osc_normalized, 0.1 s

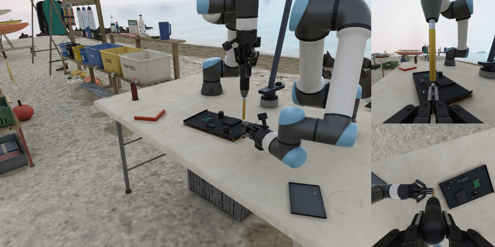R 455 204 329, 1 0 -100, -26 -97 0, 36. L 458 224 95, -25 -97 0, -97 25 0, 2. Camera 1263 898 590, -54 -73 -41, -79 61 -6

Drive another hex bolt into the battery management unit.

[0.000, 0.007, -0.014, 0.000, 0.000, 0.000, 0.52, 0.000, 0.000, 0.000, 0.000, 0.000, 0.000, 0.93]
